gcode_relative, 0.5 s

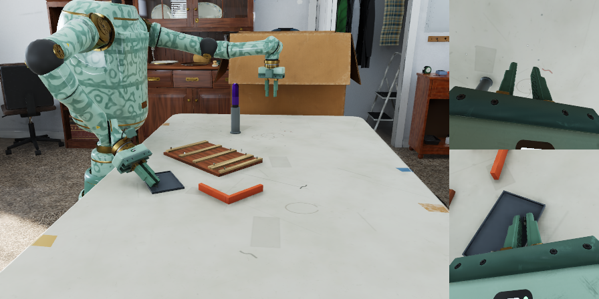R 326 -466 19, 73 -31 -61, -39 -92 0, 10. L 650 298 152, 0 0 -100, 97 -26 0, 26. Base. Camera 682 -1514 458, -13 94 -30, 99 13 -1

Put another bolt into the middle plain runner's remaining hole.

T1 G91 G1 X0.0 Y-0.1 Z-0.7 A0.0 B0.0 C0.0 S0.0
